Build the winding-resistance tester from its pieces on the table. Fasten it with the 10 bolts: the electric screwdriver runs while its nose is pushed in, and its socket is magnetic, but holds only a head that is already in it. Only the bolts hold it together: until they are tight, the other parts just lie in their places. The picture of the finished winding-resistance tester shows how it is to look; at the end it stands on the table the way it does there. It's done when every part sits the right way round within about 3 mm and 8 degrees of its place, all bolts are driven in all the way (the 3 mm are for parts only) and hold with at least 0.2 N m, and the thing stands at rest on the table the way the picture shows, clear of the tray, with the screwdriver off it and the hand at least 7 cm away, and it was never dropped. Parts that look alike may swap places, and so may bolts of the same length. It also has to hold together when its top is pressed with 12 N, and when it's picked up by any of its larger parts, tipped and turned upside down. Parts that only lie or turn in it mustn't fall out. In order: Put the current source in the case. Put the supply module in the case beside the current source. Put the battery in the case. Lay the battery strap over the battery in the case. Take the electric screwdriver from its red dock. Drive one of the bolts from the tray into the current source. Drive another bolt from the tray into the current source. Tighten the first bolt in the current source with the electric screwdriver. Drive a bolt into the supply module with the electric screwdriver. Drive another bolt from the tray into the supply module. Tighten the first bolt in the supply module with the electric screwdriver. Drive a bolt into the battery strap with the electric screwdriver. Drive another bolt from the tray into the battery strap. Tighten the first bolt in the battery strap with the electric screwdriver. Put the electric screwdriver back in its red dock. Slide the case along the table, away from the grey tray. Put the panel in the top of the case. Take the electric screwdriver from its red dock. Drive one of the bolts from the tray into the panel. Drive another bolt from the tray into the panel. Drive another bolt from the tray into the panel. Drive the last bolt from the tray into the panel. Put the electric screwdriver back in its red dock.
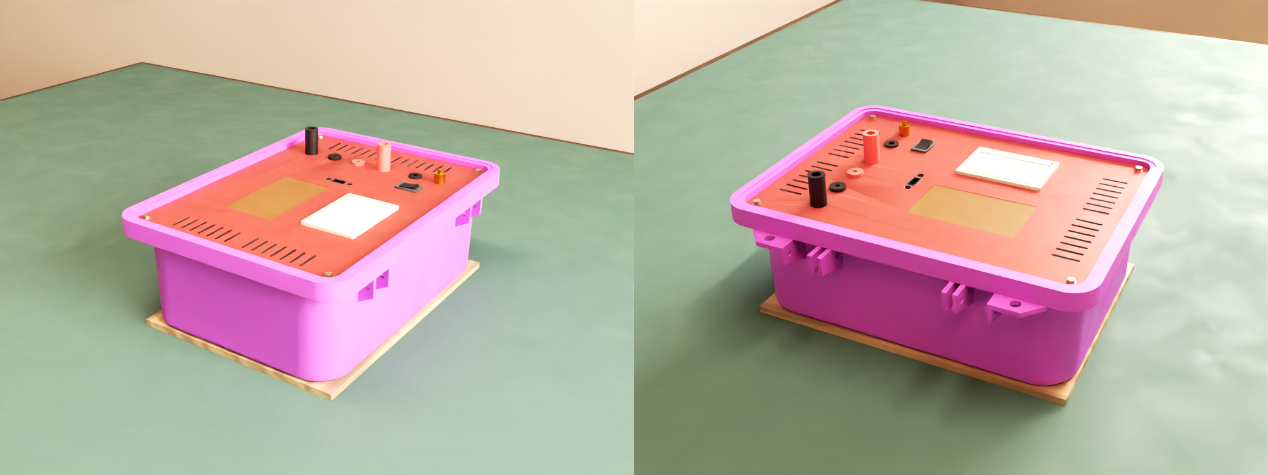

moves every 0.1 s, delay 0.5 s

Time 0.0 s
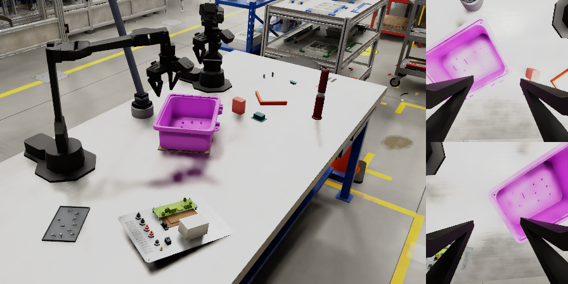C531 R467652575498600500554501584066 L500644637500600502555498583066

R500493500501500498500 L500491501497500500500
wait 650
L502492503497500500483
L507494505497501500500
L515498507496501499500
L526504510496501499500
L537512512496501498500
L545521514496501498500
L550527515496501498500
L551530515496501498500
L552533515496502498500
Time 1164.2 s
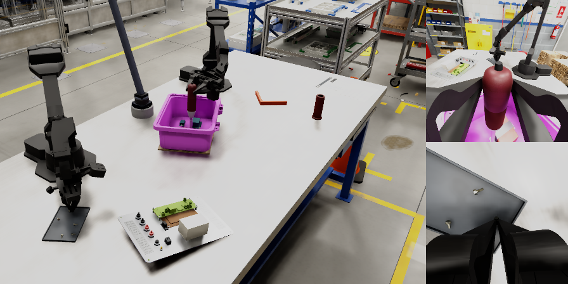C531 R403713487495600501448497585002 L484661596443527423420499559035

L496481493
L494479492
L495479492
hold
hold
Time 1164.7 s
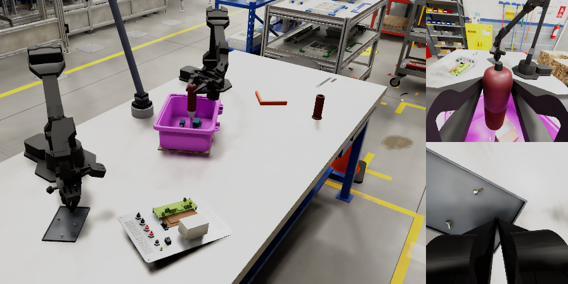C531 R403713487495600501448497585002 L484661596443527423419499559035

hold
hold
hold
hold
hold
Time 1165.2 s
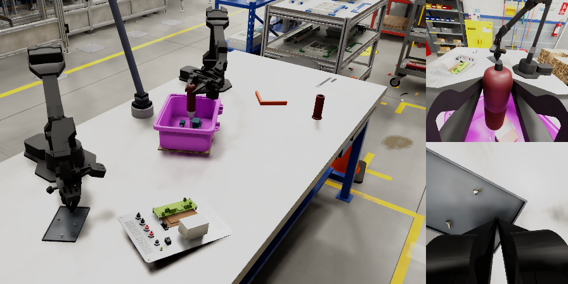C531 R403713487495600501448497585002 L483661595443530423419499559035

hold
hold
hold
hold
hold
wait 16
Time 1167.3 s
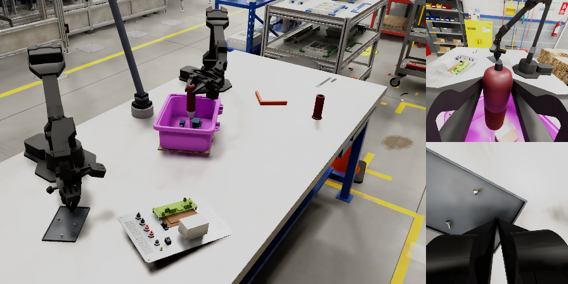C531 R403713487495600501448497585002 L483661594443530423419499559035

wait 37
L497480498
L497480499
hold
hold
hold
hold
hold
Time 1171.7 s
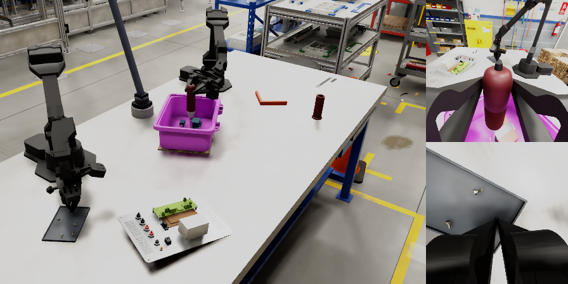C531 R403713487495600501448497585002 L483661594443530423419499559035

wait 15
L498480500
L499480501
L500481502
L501481502
L502481503
L502482503
hold
hold
hold
hold
hold
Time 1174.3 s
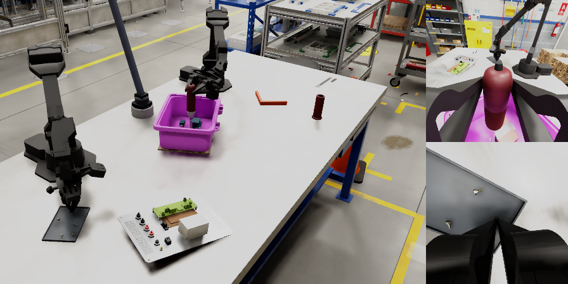C531 R403713487495600501448497585002 L483661595443530423419499559035

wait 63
L501481500
L499479499
L497478497
L495477496
L495477495
hold
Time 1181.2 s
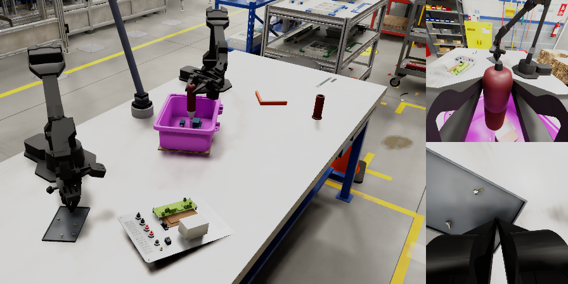C531 R403713487495600501448497585002 L483661595443529423420499559035

hold
hold
hold
hold
hold
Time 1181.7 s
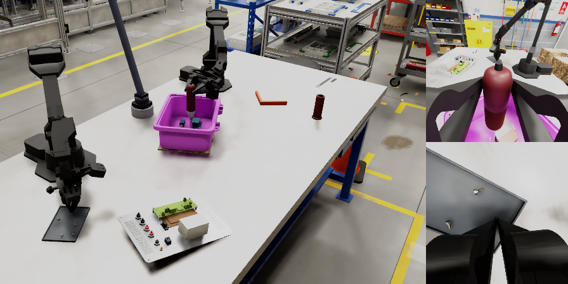C531 R403713487495600501448497585002 L483661595443530423419499559035

hold
hold
hold
hold
hold
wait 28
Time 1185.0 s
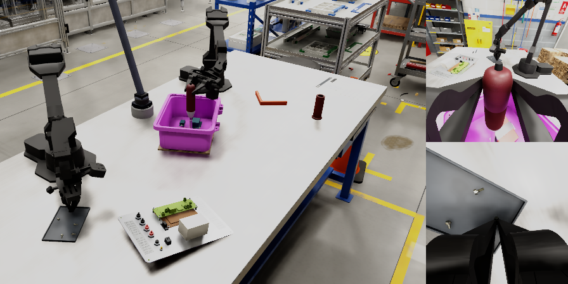C531 R403713487495600501448497585002 L483661594443530423419499559035

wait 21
L497477498
hold
hold
hold
hold
hold
L498478499
L499480500
hold
hold
hold
hold
hold
hold
hold
hold
hold
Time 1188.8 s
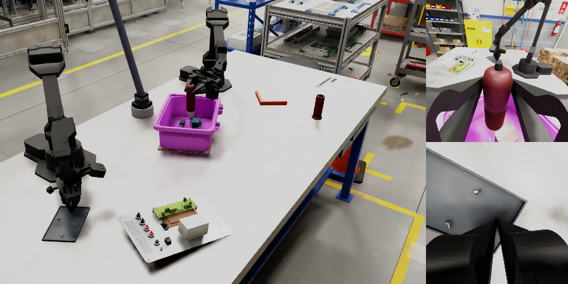C531 R403713487495600501448497585002 L483661594443530423419499559035

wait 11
L500481501
L501481501
L501482502
L502482502
L502482503
L503482503
hold
hold
hold
hold
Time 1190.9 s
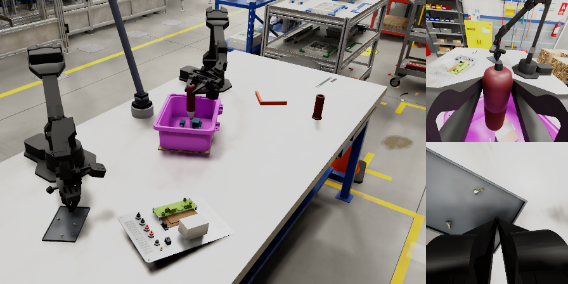C531 R403713487495600501448497585002 L483661594443529423419499559035

hold
hold
hold
hold
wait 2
L502482502
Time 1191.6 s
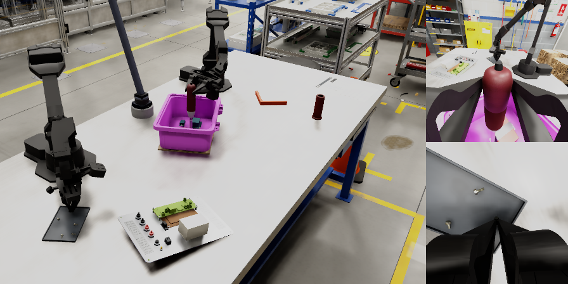C531 R403713487495600501448497585002 L483661595443529423420499559035

L501483501
L500483500
L499483499
L498484498
hold
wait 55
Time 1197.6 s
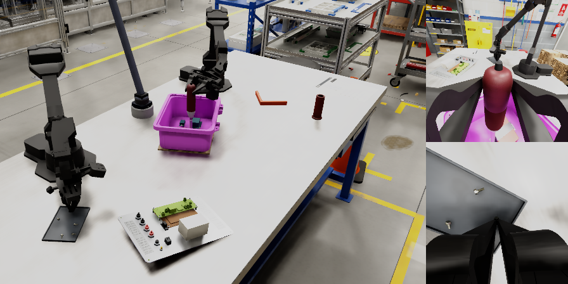C531 R403713487495600501448497585002 L483661594443529423419499559035

hold
hold
hold
hold
hold
hold
hold
hold
hold
hold
hold
hold
L499485498
L499486498
L499487498
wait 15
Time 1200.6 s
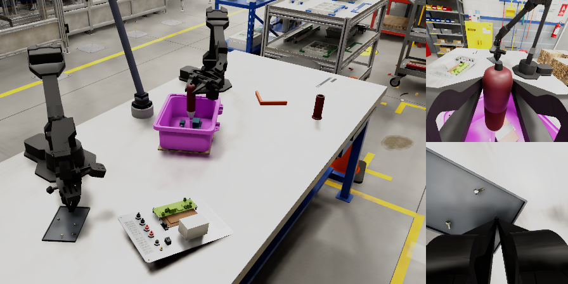C531 R403713487495600501448497585002 L483661594443529423419499559035

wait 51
L499487499
L499488500
L499488501
L499487502
hold
hold
hold
hold
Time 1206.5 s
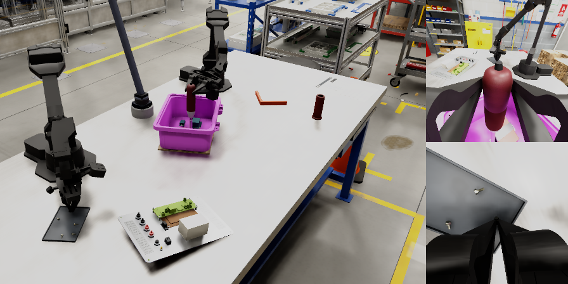C531 R403713487495600501448497585002 L483661594443529423419499559035

hold
hold
hold
hold
hold
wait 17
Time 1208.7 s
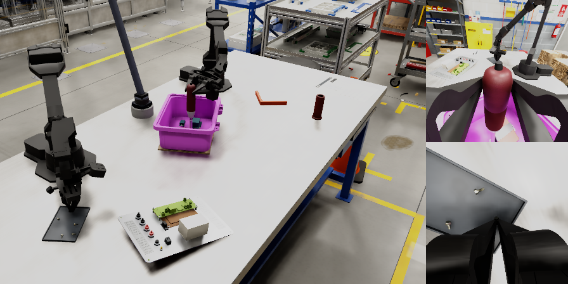C531 R403713487495600501448497585002 L483661595443528423419499559035

hold
hold
hold
hold
hold
hold
hold
hold
hold
hold
hold
hold
hold
hold
hold
hold
hold
hold
hold
hold
hold
hold
hold
hold
hold
hold
hold
hold
hold
hold
hold
hold
hold
hold
hold
hold
hold
hold
hold
hold
L499488501
L498488501
L497489501
L497490500
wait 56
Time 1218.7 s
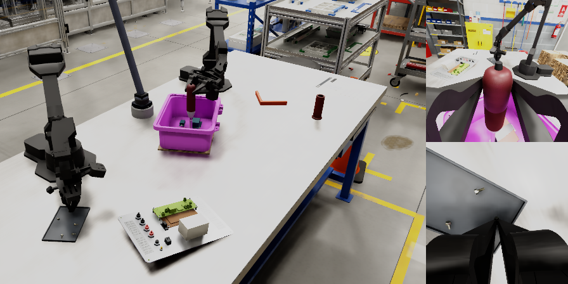C531 R403713487495600501448497585002 L483661595443528423419499559035

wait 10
L497489500
L496487498
L496484495
L495481493
L495478492
hold
hold
hold
hold
hold
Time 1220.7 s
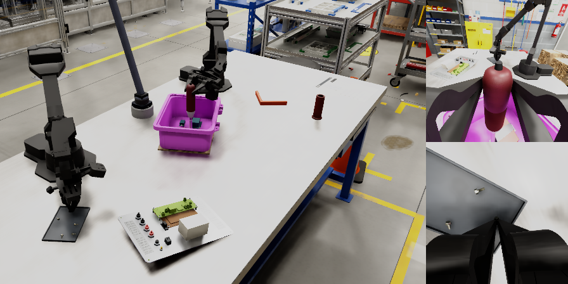C531 R403713487495600501448497585002 L483661594443529423419499559035

hold
hold
hold
hold
hold
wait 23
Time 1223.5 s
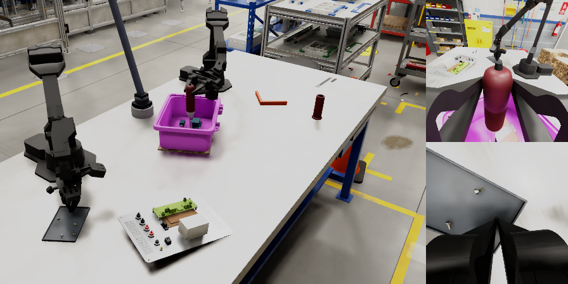C531 R403713487495600501448497585002 L483661593443530423419498559035

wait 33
L497479498
L497480499
hold
hold
hold
hold
hold
hold
hold
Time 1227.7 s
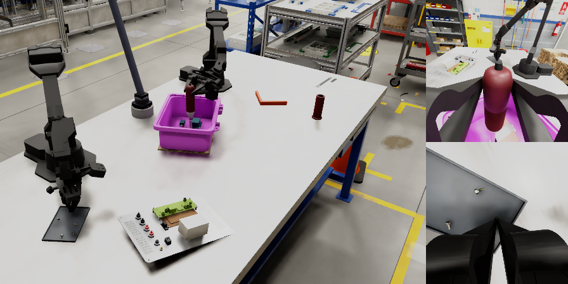C531 R403713487495600501448497585002 L483661593443530423419499559035

hold
L497479499
L497477497
L498475496
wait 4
L498475497
hold
hold
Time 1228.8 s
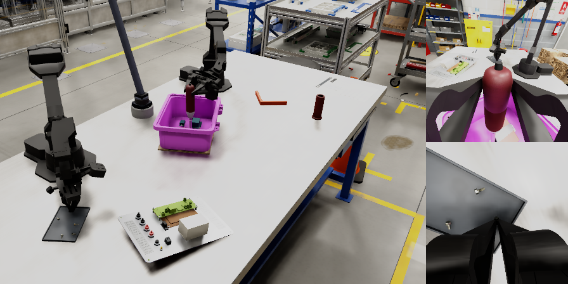C531 R403713487495600501448497585002 L482661593443531423419498559035

hold
hold
L498474496
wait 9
L499473496
L499473495
hold
hold
hold
hold
hold
hold
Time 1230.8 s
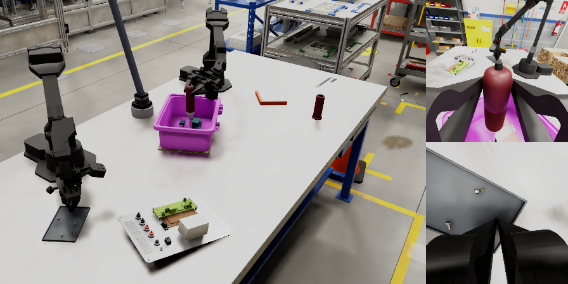C531 R403713487495600501448497585002 L482661593443531424419498559035

hold
hold
hold
hold
hold
hold
hold
hold
hold
hold
hold
hold
hold
hold
L499472497
hold
L498472498
L498471498
L498471499
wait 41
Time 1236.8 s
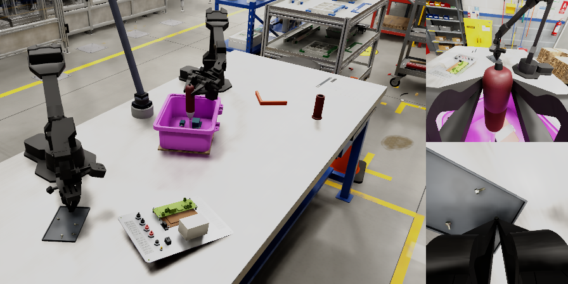C531 R403713487495600501448497585002 L482661592443531424419498559035

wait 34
L499472501
L501474502
L502475502
L503476503
hold
hold
hold
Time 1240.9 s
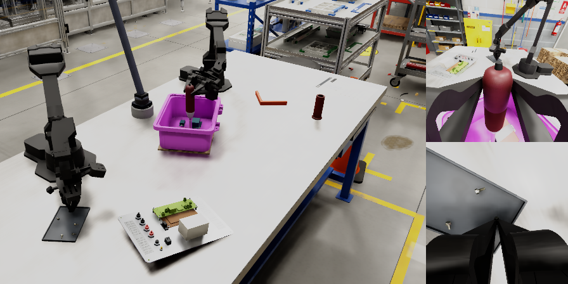C531 R403713487495600501448497585002 L482661592443531424419498559035

hold
hold
hold
hold
hold
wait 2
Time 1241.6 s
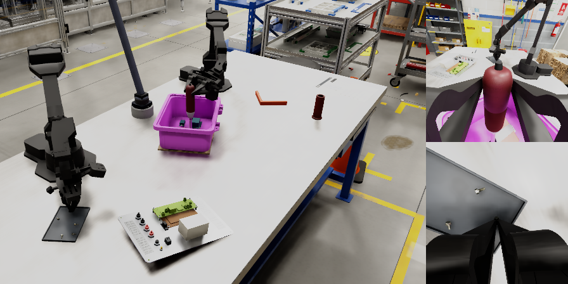C531 R403713487495600501448497585002 L483661593443530424420498559035

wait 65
L501476500
L499474498
L498473496
L496472494
L496471494
L496471494
hold
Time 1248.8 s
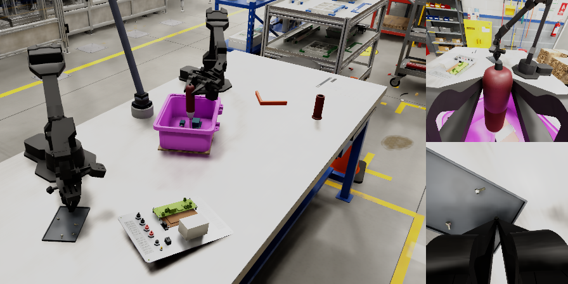C531 R403713487495600501448497585002 L482661593443530424420498560035

hold
hold
hold
hold
hold
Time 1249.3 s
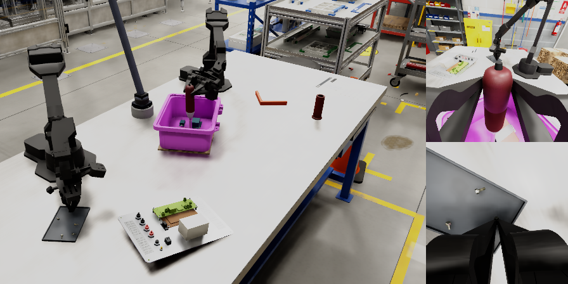C531 R403713487495600501448497585002 L482661592443531424419498559035

hold
hold
hold
hold
hold
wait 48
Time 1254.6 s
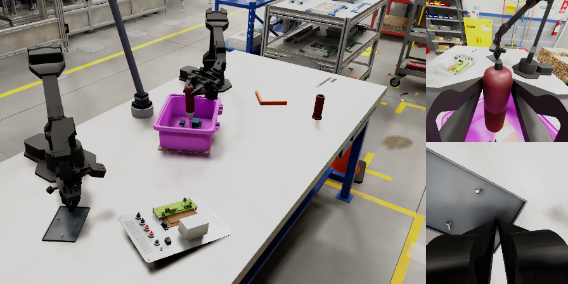C531 R403713487495600501448497585002 L482661592443531424419498559035

hold
hold
hold
hold
hold
hold
hold
hold
hold
hold
hold
hold
hold
L498471498
L499472499
L500472500
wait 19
L500472499
hold
L499471499
L499471498
L498471498
L497471498
hold
hold
hold
hold
hold
hold
hold
hold
hold
hold
hold
L498472499
L500473501
L502474502
L503476503
L504476503
hold
hold
hold
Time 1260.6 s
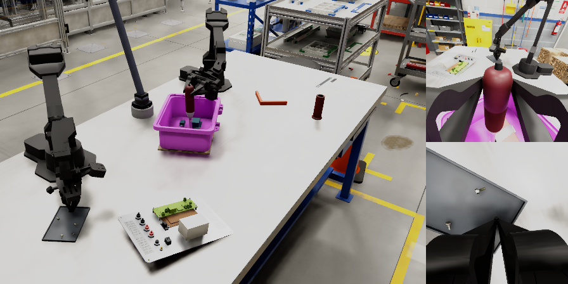C531 R403713487495600501448497585002 L482661592443531424419498559035

hold
hold
hold
hold
hold
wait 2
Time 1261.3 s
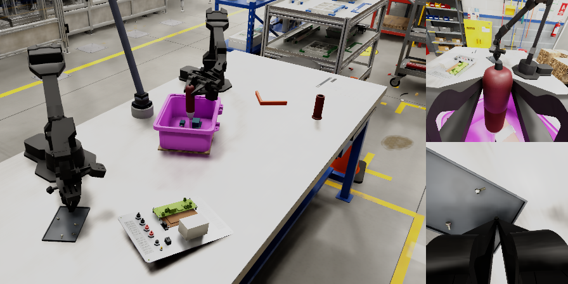C531 R403713487495600501448497585002 L482661592443530424420498559035

L503476502
L504476502
hold
L505476502
hold
hold
hold
hold
hold
hold
hold
hold
hold
hold
L505476501
L503476500
L502476499
L500477498
L500477497
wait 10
L500477498
L501477498
L503478498
L504478497
L505478497
hold
hold
hold
hold
hold
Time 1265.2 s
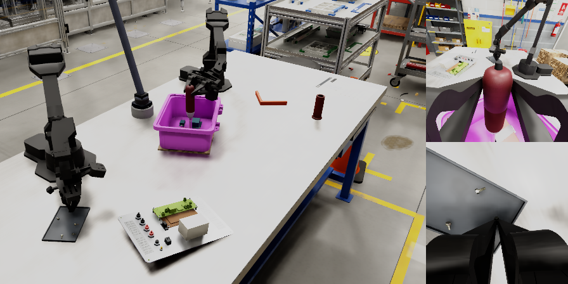C531 R403713487495600501448497585002 L482661592443530424420498560035

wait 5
L505476496
L504474495
L503472495
L503471494
hold
hold
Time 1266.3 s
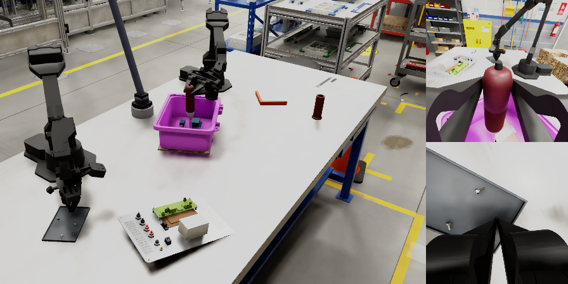C531 R403713487495600501448497585002 L482661592443530424420498560035

hold
hold
hold
hold
hold
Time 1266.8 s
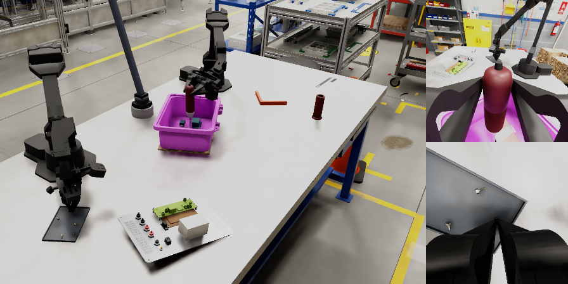C531 R403713487495600501448497585002 L482660592443531424420498560035

hold
hold
hold
hold
hold
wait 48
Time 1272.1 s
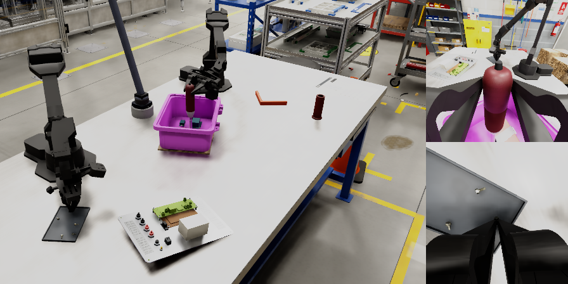C531 R403713487495600501448497585002 L482660591443530424420498560035

hold
hold
L500475500
L496472502
L494471504
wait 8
L498468504
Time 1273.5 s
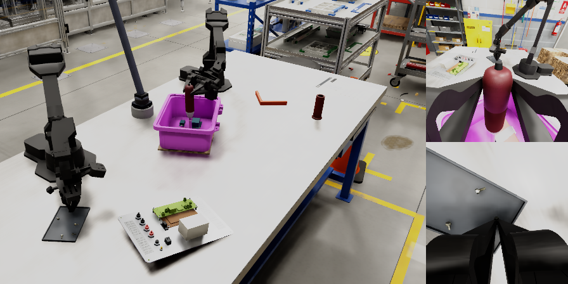C531 R403713487495600501448497585002 L482660591443531424419498559035

L499468505
hold
hold
hold
hold
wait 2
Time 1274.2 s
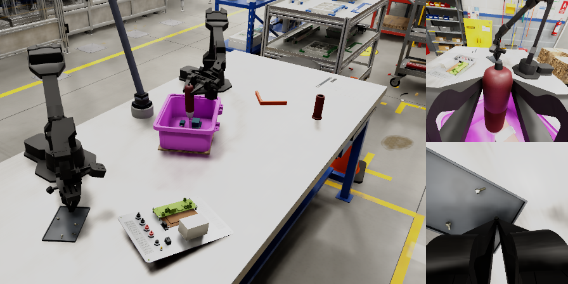C531 R403713487495600501448497585002 L482660592443531424419498559035

hold
hold
L500468503
L502469501
L504470499
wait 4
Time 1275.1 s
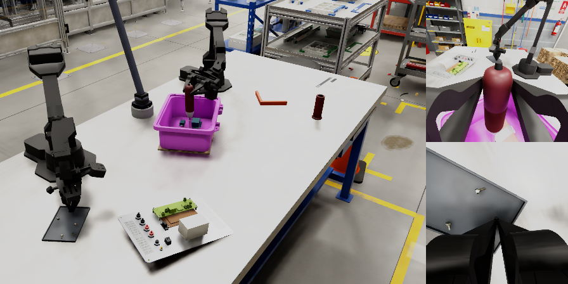C531 R403713487495600501448497585002 L482660592443531424419498559035

hold
hold
hold
hold
L502471498
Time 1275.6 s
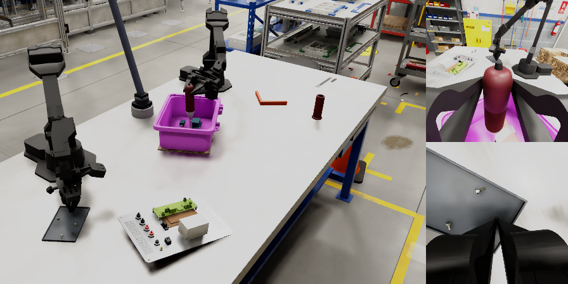C531 R403713487495600501448497585002 L482660592443531424420498560035

L500471497
L498471497
hold
L498472498
hold
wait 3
